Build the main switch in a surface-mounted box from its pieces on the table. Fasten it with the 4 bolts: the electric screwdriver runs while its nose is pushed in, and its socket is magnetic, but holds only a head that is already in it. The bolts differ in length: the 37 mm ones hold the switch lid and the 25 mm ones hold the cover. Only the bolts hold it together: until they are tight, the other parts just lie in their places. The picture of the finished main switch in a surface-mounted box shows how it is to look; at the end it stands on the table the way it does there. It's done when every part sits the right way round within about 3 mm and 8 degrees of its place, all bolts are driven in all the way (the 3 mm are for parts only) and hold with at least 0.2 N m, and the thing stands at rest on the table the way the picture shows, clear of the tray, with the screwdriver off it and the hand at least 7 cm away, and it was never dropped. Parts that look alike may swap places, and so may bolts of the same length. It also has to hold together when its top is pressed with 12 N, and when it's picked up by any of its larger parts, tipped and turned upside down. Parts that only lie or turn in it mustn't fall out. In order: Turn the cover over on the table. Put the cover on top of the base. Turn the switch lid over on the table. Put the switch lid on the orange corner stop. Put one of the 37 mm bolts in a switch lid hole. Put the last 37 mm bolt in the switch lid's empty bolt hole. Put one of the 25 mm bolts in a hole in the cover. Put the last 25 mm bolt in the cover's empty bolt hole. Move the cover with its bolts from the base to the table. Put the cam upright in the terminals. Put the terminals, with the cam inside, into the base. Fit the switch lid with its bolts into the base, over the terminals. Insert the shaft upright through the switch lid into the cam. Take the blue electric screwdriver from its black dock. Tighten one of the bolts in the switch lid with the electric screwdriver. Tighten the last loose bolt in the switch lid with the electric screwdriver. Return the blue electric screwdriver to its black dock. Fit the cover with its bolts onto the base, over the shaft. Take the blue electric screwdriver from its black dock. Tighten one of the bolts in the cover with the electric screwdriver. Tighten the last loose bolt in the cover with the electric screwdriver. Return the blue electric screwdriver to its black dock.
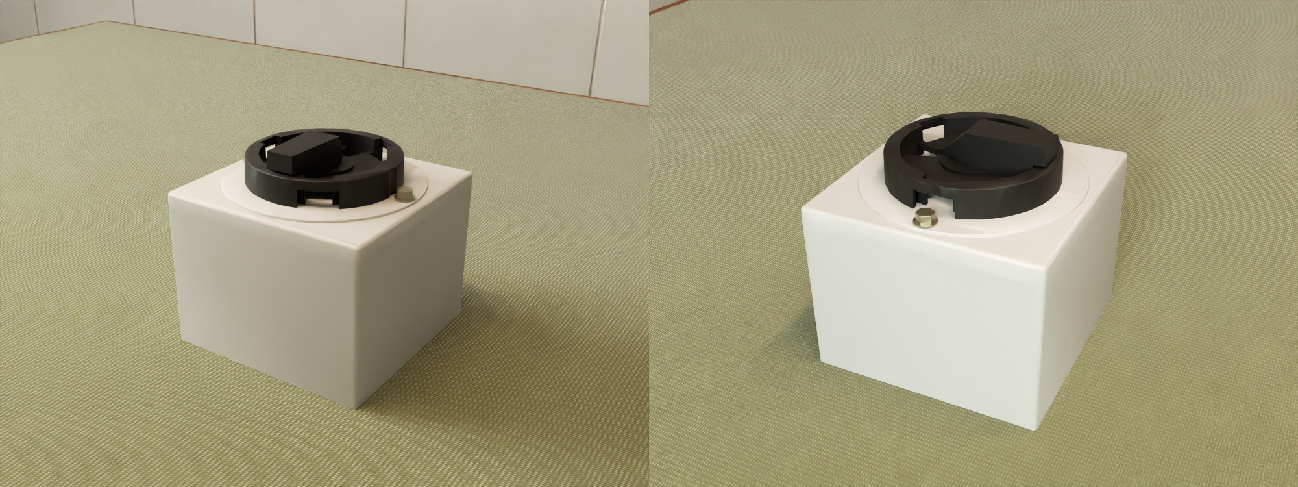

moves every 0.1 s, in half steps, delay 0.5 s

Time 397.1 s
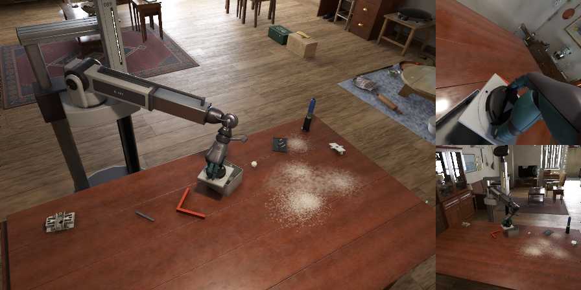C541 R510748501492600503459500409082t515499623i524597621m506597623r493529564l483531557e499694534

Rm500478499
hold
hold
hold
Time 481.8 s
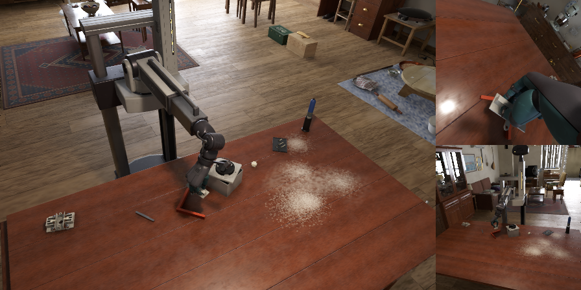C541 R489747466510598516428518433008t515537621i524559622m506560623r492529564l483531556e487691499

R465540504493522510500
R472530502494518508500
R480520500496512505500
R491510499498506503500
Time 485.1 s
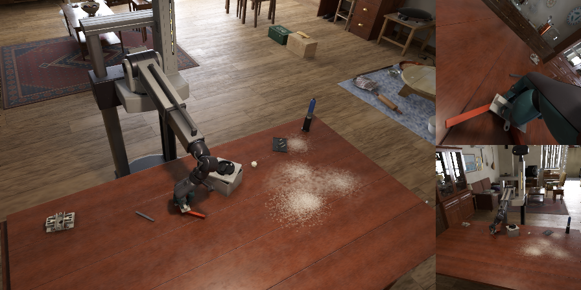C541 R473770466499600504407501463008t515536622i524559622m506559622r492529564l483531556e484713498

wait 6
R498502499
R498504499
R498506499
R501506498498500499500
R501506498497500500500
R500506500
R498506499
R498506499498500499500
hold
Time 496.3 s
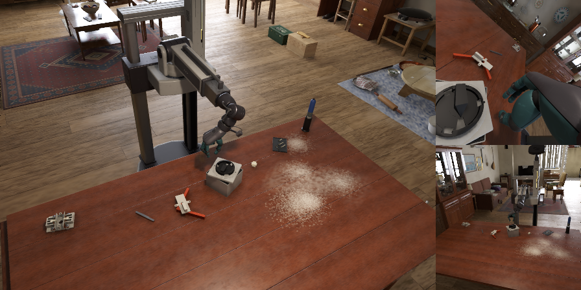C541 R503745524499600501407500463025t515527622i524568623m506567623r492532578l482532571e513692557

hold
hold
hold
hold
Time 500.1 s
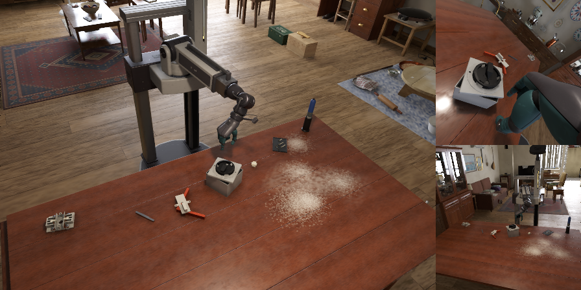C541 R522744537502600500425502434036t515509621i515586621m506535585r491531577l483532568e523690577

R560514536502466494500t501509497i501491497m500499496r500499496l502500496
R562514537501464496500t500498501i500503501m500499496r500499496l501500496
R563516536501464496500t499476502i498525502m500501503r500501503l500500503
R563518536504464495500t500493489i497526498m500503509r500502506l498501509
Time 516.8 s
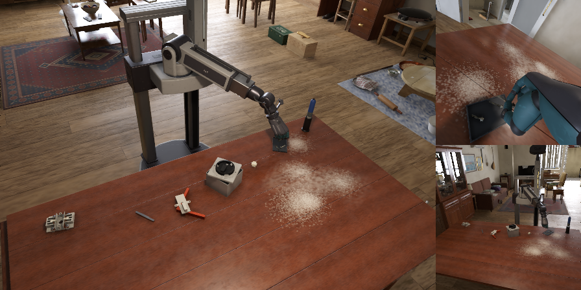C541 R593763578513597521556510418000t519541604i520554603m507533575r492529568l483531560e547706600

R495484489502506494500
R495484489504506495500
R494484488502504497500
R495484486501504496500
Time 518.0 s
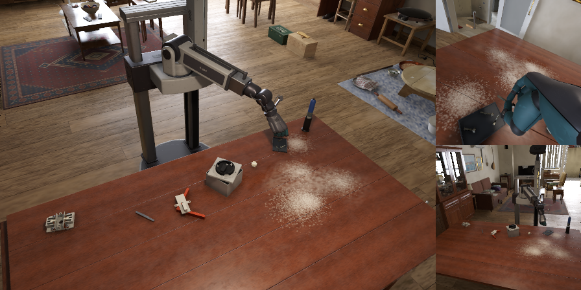C541 R591753572524594523547510412000t519541604i520554603m507533575r492529568l483531560e542699595

R494486488502506497500
R494486488502506497500
R495486489502504497500
R495486489502504494500
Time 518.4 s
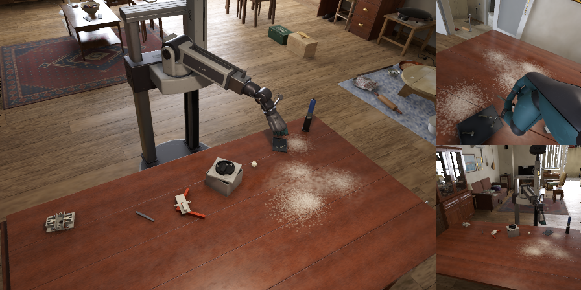C541 R591750570528593524544509411000t519541604i520554603m507533575r492529568l483531560e540697594

R494486488502506494500
R494486488504506495500
R494486488502506497500
R494486488502506497500
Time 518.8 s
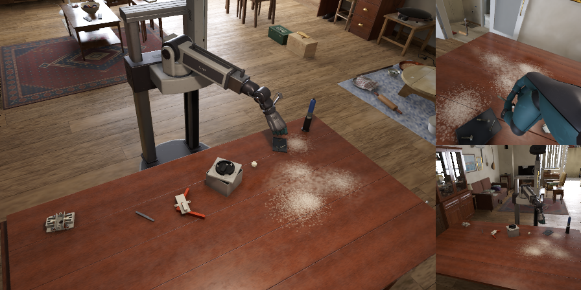C541 R590747568532592524541510409000t519541604i520554603m507533575r492529568l483531560e539695593

R495486489504504495500
R495486489504504495500
R494486488504506495500
R494486488504506495500
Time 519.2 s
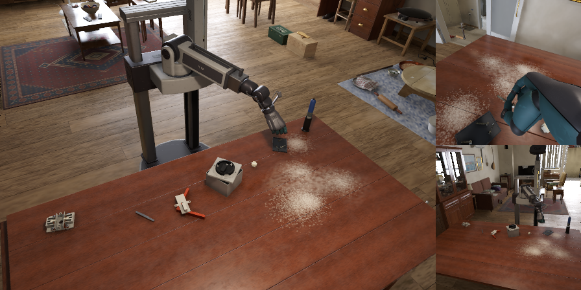C541 R589744566536590525538510408000t519541603i520554603m507533575r492529568l483531560e537693592

R494488488504506495500
R494488488504506495500
R494488488504506495500
R492488487504506495500
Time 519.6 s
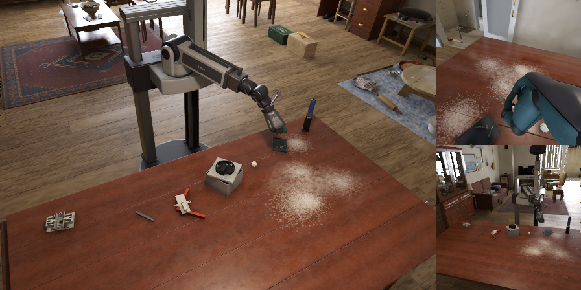C541 R588741564540588525535511407000t519541603i520554603m507533575r492529568l483531560e536692590

R492488487504506495500
R494488488504506495500
R494486488504506495500
R491488489504504495500
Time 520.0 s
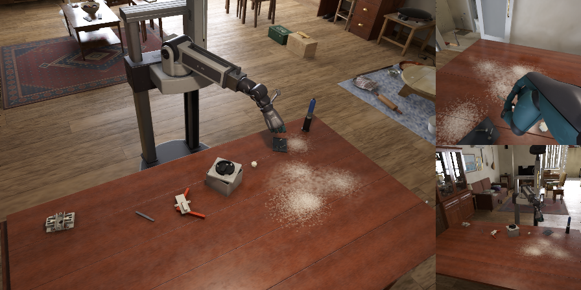C541 R587738562544586526531512406000t519541603i520554603m507533575r492529568l483531560e534690589

R491490489504504495500
R493490490504506495500
R494490488504506495500
R492490487504506495500
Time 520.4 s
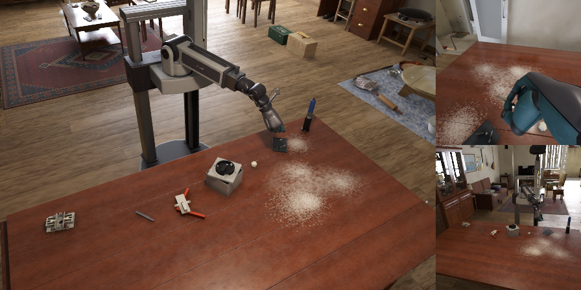C541 R586735560548584526527514405000t519541603i520554603m507533575r492529568l483531560e532689588

R492490487504506495500
R491488489504506495500
R491488489504506495500
R491490489504506495500
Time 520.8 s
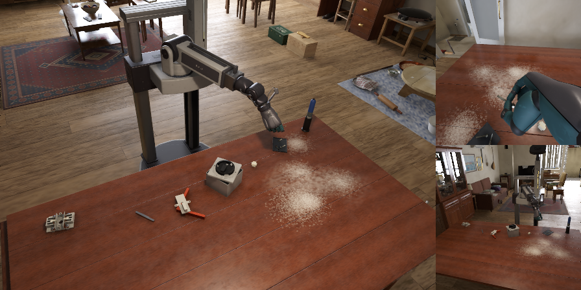C541 R585733558552582526524515404000t519541603i520554603m507533575r492529568l483531560e530687587

R494490488504506495500
R494488488505506494500
R492488487505506494500
R491490489504506495500
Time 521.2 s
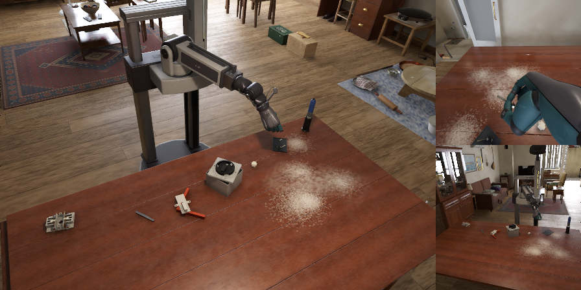C541 R584731556555580526521516404000t519541603i520554603m507533575r492529568l483531560e528686585

R493492490504506495500
hold
hold
hold
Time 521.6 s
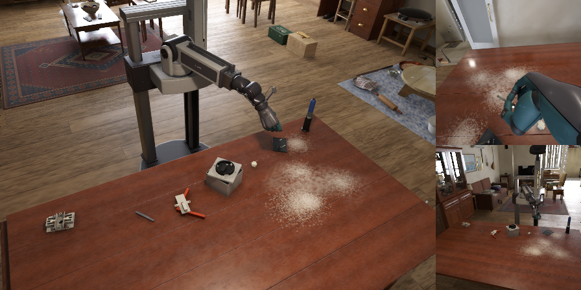C541 R582728554560576525517519403000t519541603i520554603m507533575r492529568l483531560e526685584

hold
hold
R498500496
R495496494503502500500
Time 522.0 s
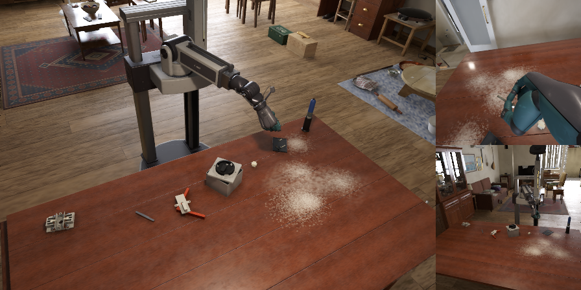C541 R582727553562574525515520403000t519541603i520554603m507533575r492529568l483531560e525685584

R493492490505504496500
R491490489505506494500
R491490486505506494500
R491490486504506495500
R492492487504506495500t499503498
R491492489504506495500
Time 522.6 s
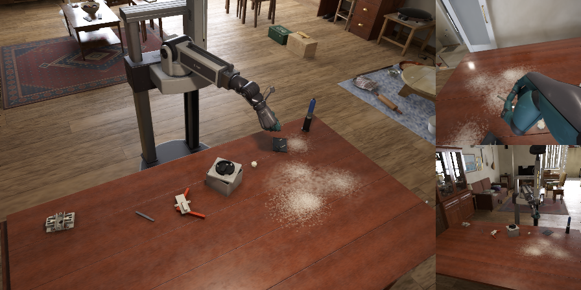C541 R581726552563573525514521403000t519541603i520554603m507533575r492529568l483531560e525684583

R491490489505506496500
R491490489506506495500
R491492489505506494500
R491492489504506495500t501502498
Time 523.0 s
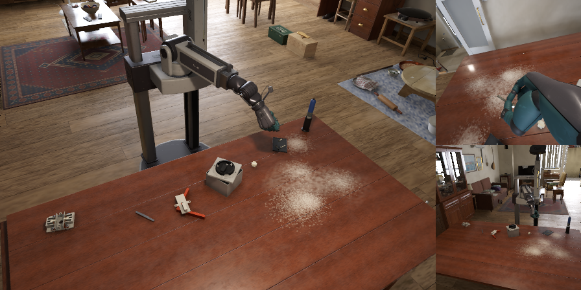C541 R579724549568570524510524403000t518541603i520554603m507533575r492529568l483531560e522684582

R491490489504506495500
R491490489505506494500
R491492489505506494500
R492492487506506495500
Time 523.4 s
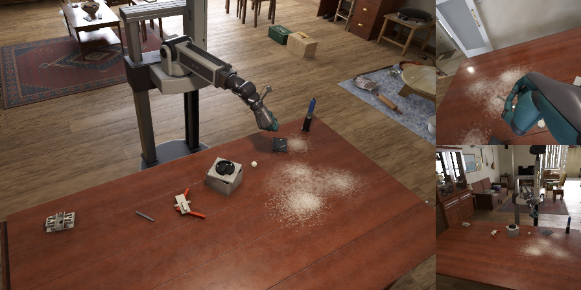C541 R578722547571566524507527404000t518542603i520554603m507533575r492529568l483531560e520683580

R492492487505506496500
R491492486504506495500
R489492487505506494500
R491492489505506494500
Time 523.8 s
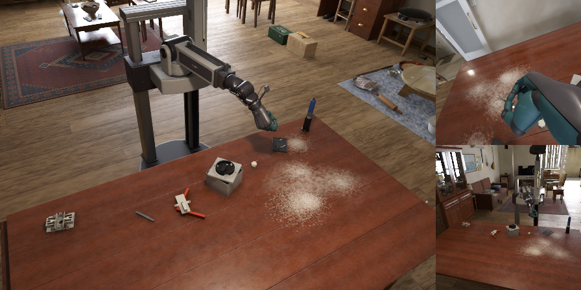C541 R576720545575563523504530405000t518541603i520554603m507533575r492529568l483531560e519682579

R493494490504506495500
R491494489505506496500
R489492487506506495500
R489492487505506494500
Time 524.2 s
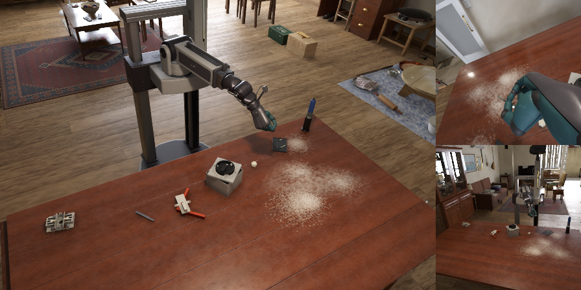C541 R575718543578559521501533405000t518541603i520554603m507533575r492529568l483531560e517681578

R491492489505506494500
R491492489505506494500
R491492489506506495500
R491494489506506495500
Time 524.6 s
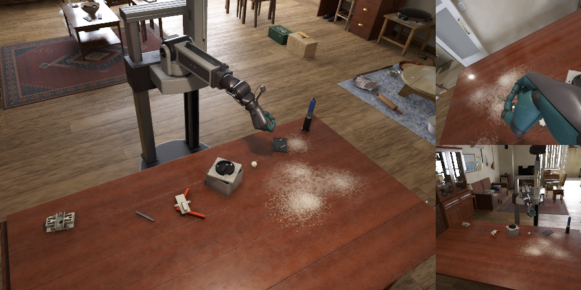C541 R573716541580556520498536407000t518541603i520554603m507533575r492529568l483531560e515681577

R491494489504506495500
R491492489504506495500
R491492489505506494500
R491494489506506495500
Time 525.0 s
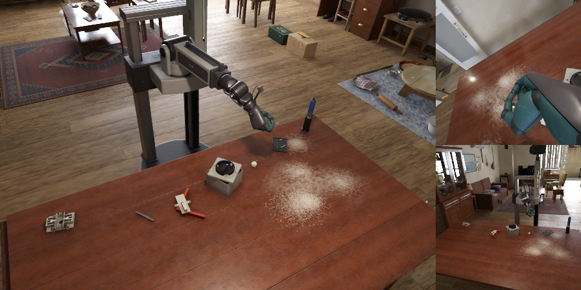C541 R572715539584551518496539408000t518541603i520554603m507533575r492529568l483531560e513680576

R489494487506506495500
R489494487505506494500
R491494489505506494500
R491494489506504495500
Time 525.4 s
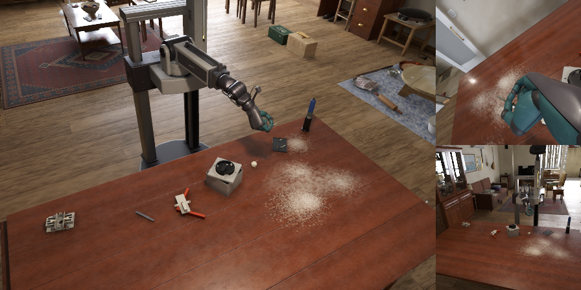C541 R570713537587547516493543410000t518541603i520554603m507533575r492529568l483531560e511680575

R491494489506504495500
R489494487505506494500
R489494487505506494500
R489496487505506494500
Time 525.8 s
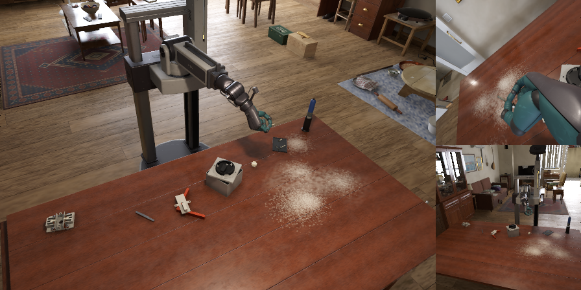C541 R568711534589543514492547412000t518541603i520554603m507533575r492529568l483531560e509680574

R491496489506506495500
R490494490506506495500
R490494490506506495500
R489496487505506494500
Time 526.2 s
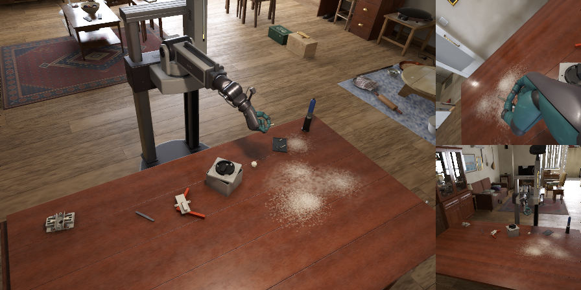C541 R566710533591539513491550414000t518541603i520554603m507533575r492529568l483531560e507679572

R489496487505506494500
R488496489506506495500
R490496490506506495500
R491496489505506494500
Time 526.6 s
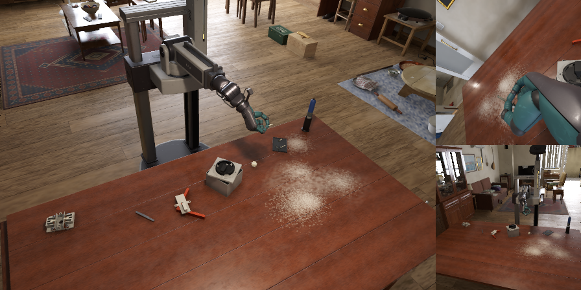C541 R564709531593535510489554417000t518541603i520554603m507533575r492529568l483531560e505679571

R491496489505506494500
R489496487507506493500
R489494487507506493500
R489496487506506495500
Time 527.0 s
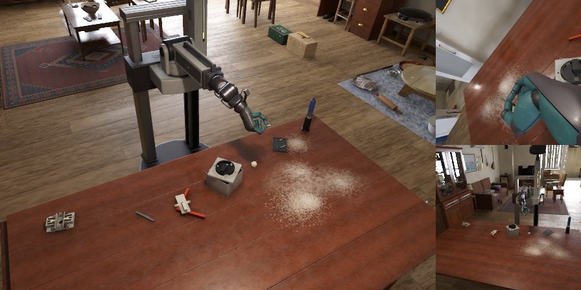C541 R562708528595530507488558420000t518541603i520554603m507533575r492529568l483531560e504679570

R490496490505506494500
R490496490505506494500
R491496489507506493500
R489496487507506493500
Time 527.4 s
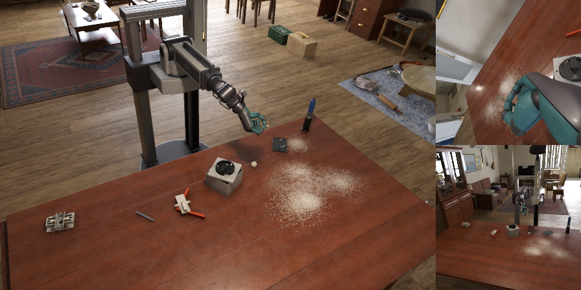C541 R560706526597525504487563423000t518541603i520554603m507533575r492529568l483531560e502679569

R489498487506506495500t500502499
R488498489505506494500
R488496489506506492500
R488496489507506493500
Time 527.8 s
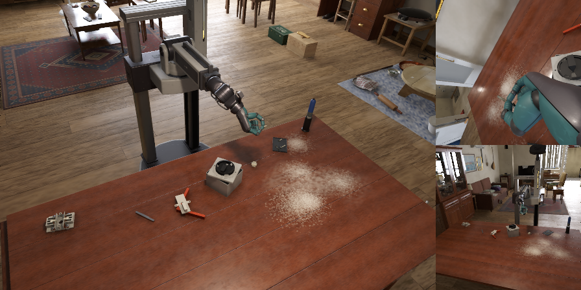C541 R558705524598520501487567427000t518541603i520554603m507533575r492529568l483531560e500679568

R489498487506506495500
R489498487506506495500
R490498490505504494500
R495500494504502495500
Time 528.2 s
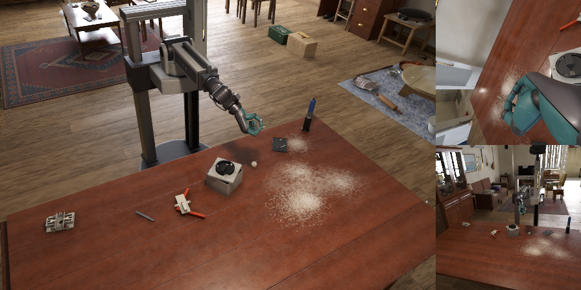C541 R556705522599516498487570429000t518541603i520554603m507533575r492529568l483531560e498680567

hold
hold
hold
hold
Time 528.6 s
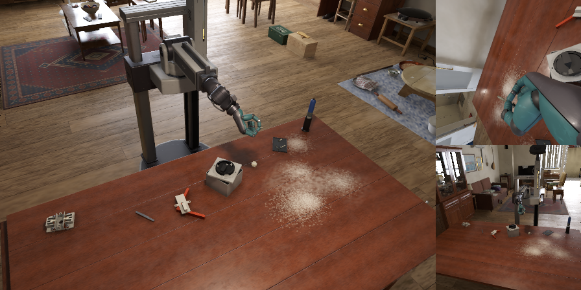C541 R554704520599511494488574433000t518541603i520554603m507533575r492529568l483531560e496680566

R500500497
R495498494504504498500
R490498490506506495500
R488498489507506493500
R488498489506506492500
R488500489505506494500
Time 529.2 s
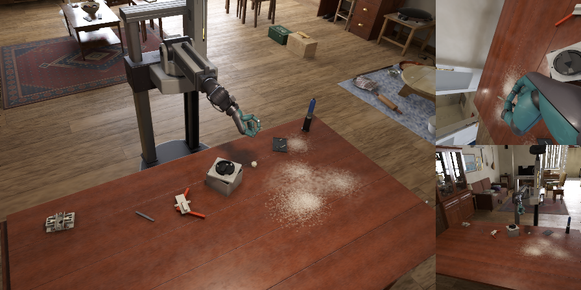C541 R554704520599511494488574434000t518541603i520554603m507533575r492529568l483531560e496680566

R488500489506506495500
R488500489507506493500
R488498489507506493500
R488500489507506493500
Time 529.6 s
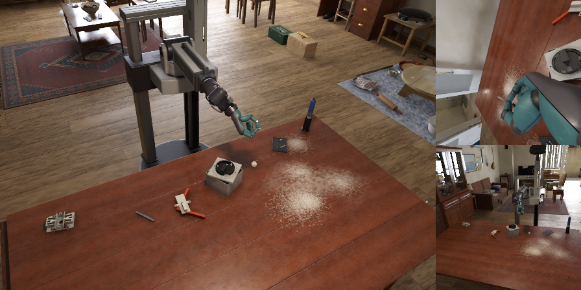C541 R552703518599506490489578438000t518541603i520554603m507533575r492529568l483531560e494680565

R488500489507506493500
R488500489506506492500
R488500489506506492500
R488500489507504493500
